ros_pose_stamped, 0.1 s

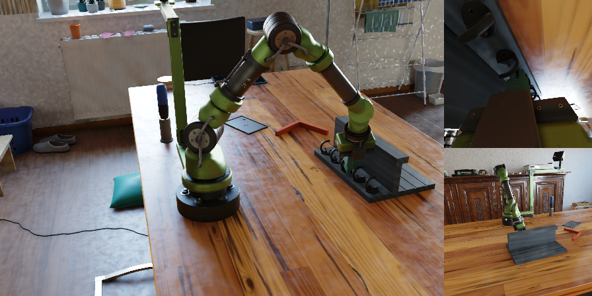R 422 19 799, 11 32 -94, -98 16 -6, 6. Camera -171 -1057 1447, 18 88 -44, 97 -22 -4
pose: {position: {x: 0.4220, y: 0.0186, z: 0.7990}, orientation: {x: -0.642, y: 0.747, z: 0.086, w: 0.149}}
gripper: {position: 0.0060}

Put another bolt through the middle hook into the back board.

pose: {position: {x: 0.4226, y: 0.0178, z: 0.7967}, orientation: {x: -0.642, y: 0.748, z: 0.085, w: 0.148}}
gripper: {position: 0.0000}
